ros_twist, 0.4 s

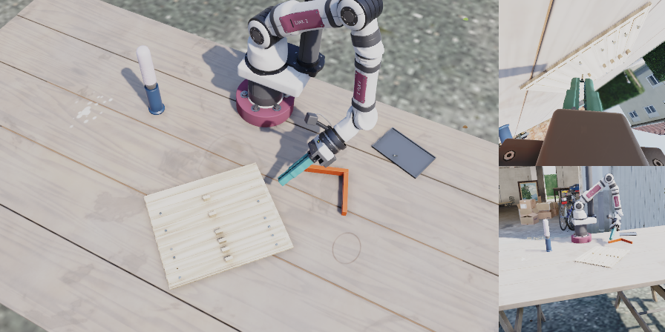R 252 174 69, 67 -49 -56, 74 40 54, 6. Camera 862 392 1091, -49 -25 -83, -46 89 0

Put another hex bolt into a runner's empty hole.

twist: {linear: {x: 0.035, y: -0.133, z: -0.021}, angular: {x: -1.05, y: 0.40, z: 0.47}}
gripper: {position: 0.000}
